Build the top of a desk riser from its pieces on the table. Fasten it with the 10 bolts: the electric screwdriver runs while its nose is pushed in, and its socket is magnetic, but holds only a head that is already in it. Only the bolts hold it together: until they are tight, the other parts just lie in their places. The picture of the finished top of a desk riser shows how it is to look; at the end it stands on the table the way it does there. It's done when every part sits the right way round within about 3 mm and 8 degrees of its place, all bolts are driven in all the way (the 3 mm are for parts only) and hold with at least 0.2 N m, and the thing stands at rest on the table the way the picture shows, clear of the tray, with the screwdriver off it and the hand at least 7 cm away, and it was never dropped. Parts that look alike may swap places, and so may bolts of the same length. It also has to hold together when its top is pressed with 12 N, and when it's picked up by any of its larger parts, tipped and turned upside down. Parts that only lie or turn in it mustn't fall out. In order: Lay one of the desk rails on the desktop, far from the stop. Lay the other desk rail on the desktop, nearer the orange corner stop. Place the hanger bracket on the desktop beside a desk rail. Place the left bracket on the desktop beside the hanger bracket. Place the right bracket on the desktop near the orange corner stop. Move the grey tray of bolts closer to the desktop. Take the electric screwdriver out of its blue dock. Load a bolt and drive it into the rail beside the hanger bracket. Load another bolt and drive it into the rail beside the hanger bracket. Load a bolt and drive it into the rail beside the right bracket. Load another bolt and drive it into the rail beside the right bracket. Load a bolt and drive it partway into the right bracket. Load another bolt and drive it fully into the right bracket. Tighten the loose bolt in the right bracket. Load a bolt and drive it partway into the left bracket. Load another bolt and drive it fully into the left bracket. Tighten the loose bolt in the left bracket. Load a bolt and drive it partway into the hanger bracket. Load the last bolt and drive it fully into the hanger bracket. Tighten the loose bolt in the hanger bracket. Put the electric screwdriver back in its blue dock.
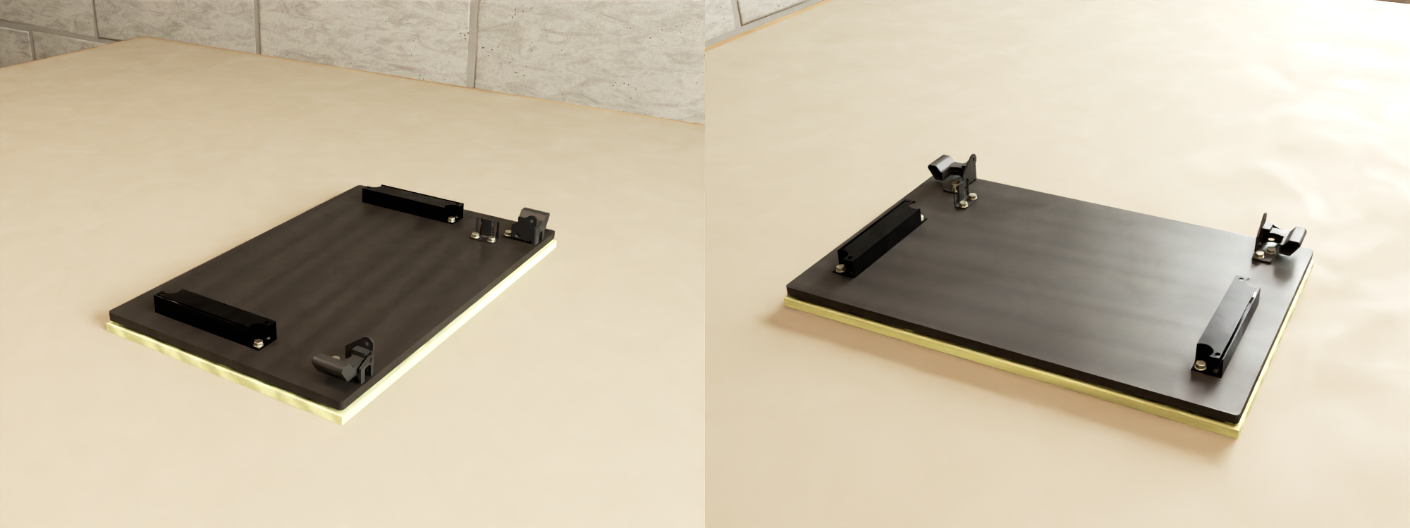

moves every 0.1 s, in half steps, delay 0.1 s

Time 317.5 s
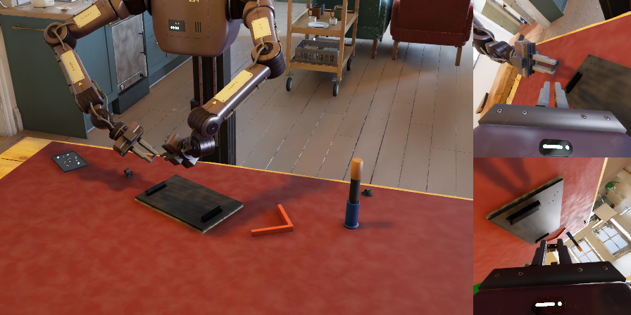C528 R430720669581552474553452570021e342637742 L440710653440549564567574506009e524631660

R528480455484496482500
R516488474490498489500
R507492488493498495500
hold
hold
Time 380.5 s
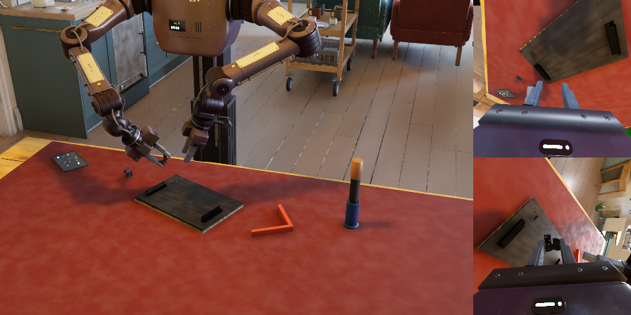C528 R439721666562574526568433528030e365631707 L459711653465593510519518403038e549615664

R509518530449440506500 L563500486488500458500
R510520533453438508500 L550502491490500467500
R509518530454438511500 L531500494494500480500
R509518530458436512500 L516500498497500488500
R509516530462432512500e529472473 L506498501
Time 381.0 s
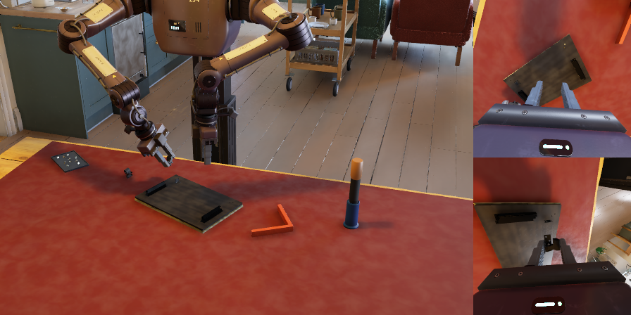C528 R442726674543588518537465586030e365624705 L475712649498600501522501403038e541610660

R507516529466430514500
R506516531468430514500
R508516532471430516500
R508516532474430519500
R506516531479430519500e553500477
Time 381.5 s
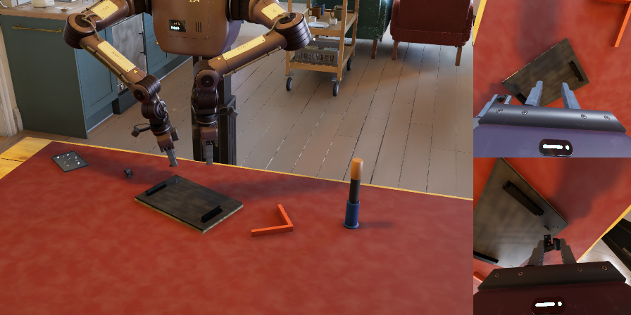C528 R445731682522597509475497597030e374618697 L476712649500600500522500403038e540609660

R505518528483432519500e545518487
R505524524487444516500
R504532517490458513500e543522490
R503538512494474508500e529532499
R501538507497488503500e509542508
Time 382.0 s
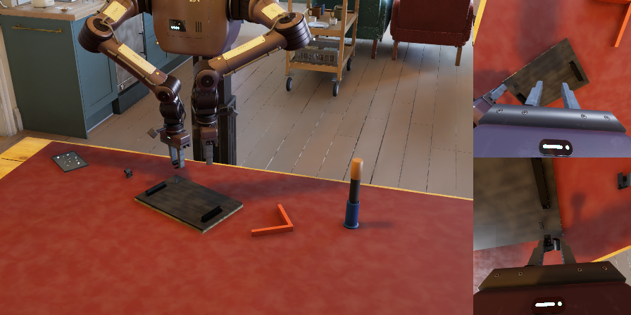C528 R446738688502600501426501568030e387621693 L476712649500600500522500403038e540610660

R498530504499496502500
R498520504
R499510502
R499504502498500499500
hold
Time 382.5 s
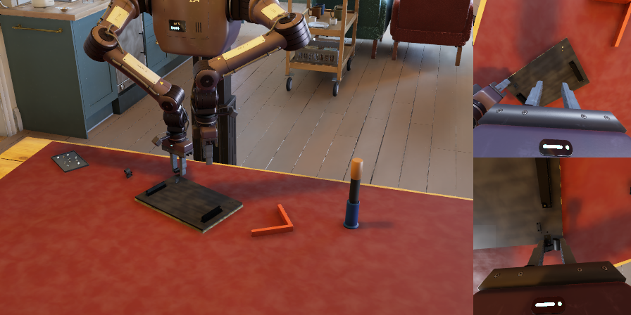C528 R446746689500600500423500563030e390628694 L475712649500600500522500403038e540610660

hold
hold
R499498502
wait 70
R497500501
R497504503
R495510502503500499500e495514507
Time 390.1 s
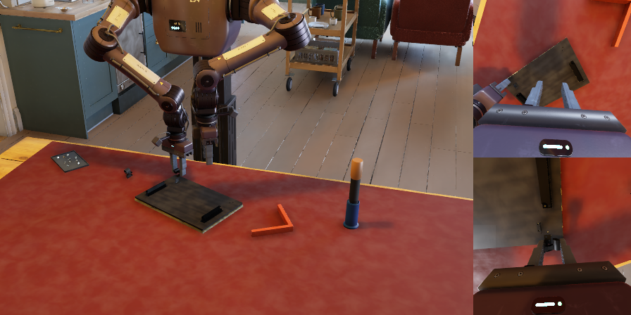C528 R446746689500600499423501563030e389628694 L476712649500600500522500403038e540610660

R494514499
R496512500e494520508
R497508503e492520509
R497506503
hold
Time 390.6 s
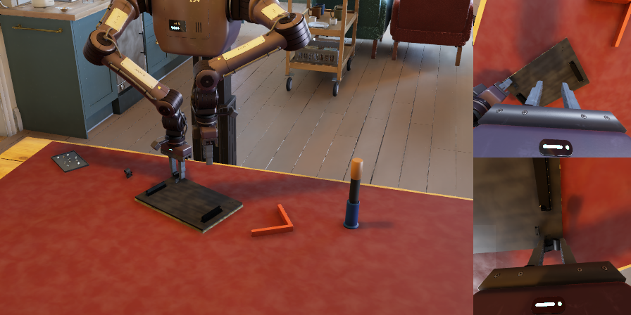C528 R445749688501600501423500563030e388632696 L475712649500600500522500403038e540610660

hold
R499502502
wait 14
R499502502500500500515
R499502502500500500512
hold
hold
hold
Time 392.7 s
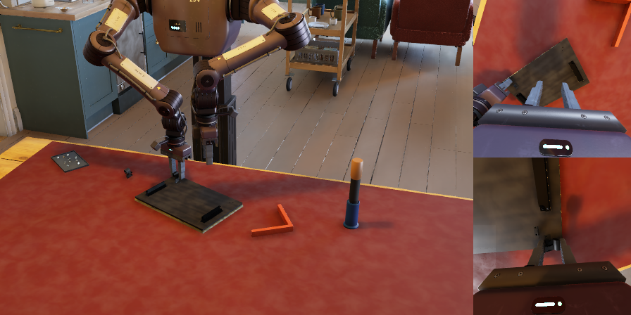C528 R445749688501600501423500563034e388632696 L476712649500600500522500403038e540609660

hold
hold
hold
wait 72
R499496502
R499490502
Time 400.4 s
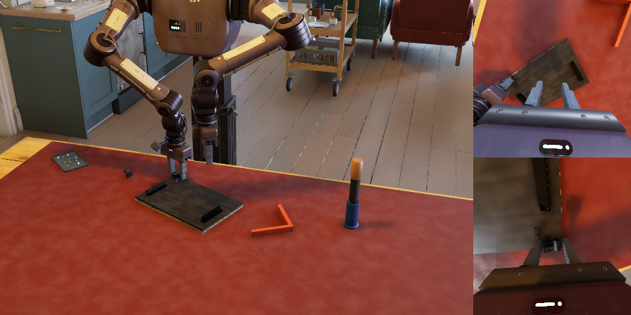C528 R445749688501600501423500563042e388633697 L476712649500600500522500403038e540609660

R497480501
R495466502500504500500
R484458506500512500493
R467458510500526500500
R448464515500542500500
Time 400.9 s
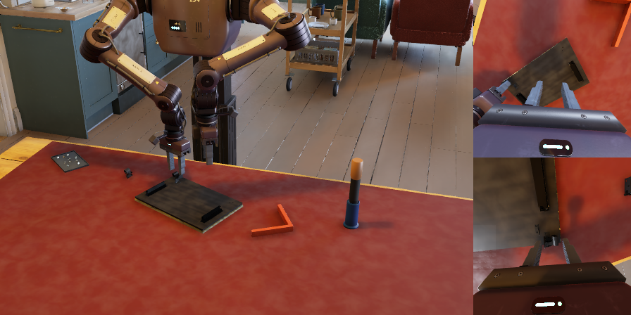C528 R444743689501600501425500566042e384629696 L476712649500600500522500403038e540609660

R427476518500562500500
R408486521499576502500
R403490523500582500500
R400492524500582500500e412490567
R403494523500582500500
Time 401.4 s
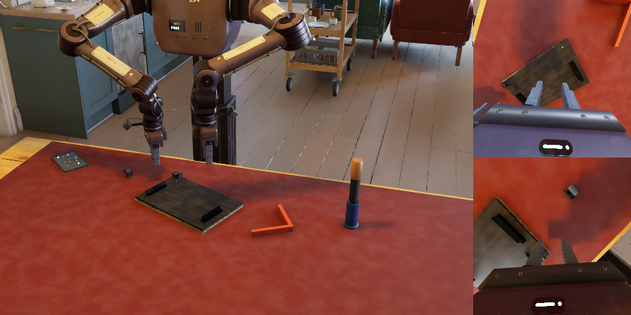C528 R423736693501600500477500597035e362627708 L475712649500600500522500403038e540609660

R411498520500576500500
R425510518500562500500
R444520513499546502500
R468528508499528502500
R487530505500514500500
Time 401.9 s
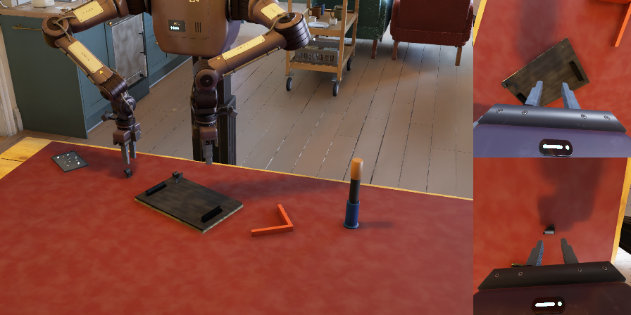C528 R400739698500600499542501591035e345627727 L475712649500600500522500403038e540610660

R495522502e507506494
R499514502
hold
hold
hold
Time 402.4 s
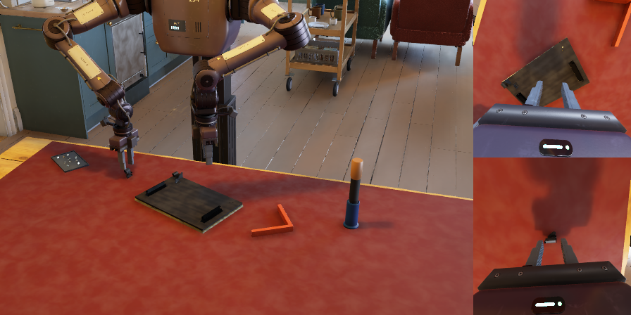C528 R399744698500600499546500589035e346628727 L475712649500600500522500403038e540609660

hold
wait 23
R500500500
R500504500
R499510502
R499516502
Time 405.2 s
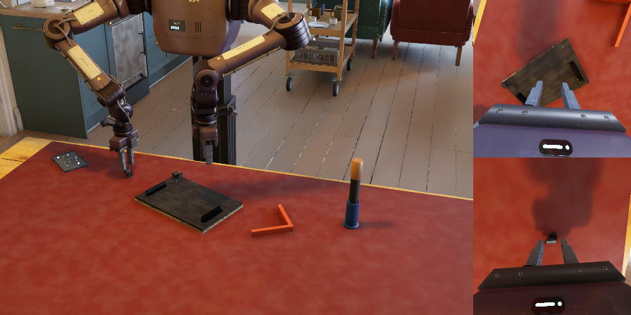C528 R399744698500600499545500589035e346628726 L475712649500600500522500403038e540609660

R499520502
R499522502
R499522502
R500518500
R502514501
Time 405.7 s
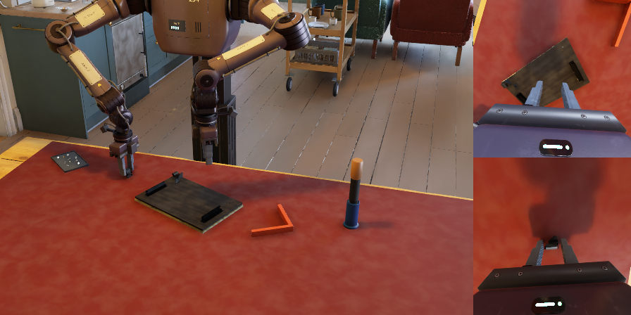C528 R398750698500600499545500589035e348631726 L475712649500600500522500403038e540609660

R501508503
R501504503
hold
hold
R499498502500500500465
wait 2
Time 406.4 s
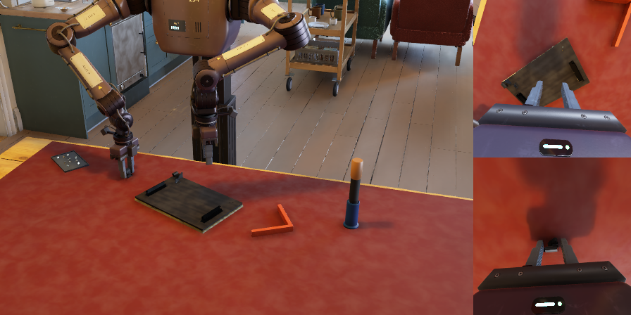C528 R398752698500600500545500589035e348632726 L475712649500600500522500403038e540609660

hold
hold
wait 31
L501498503500500500504
R502494501 L498500504500498504500
R502486501 L494502504502494510500
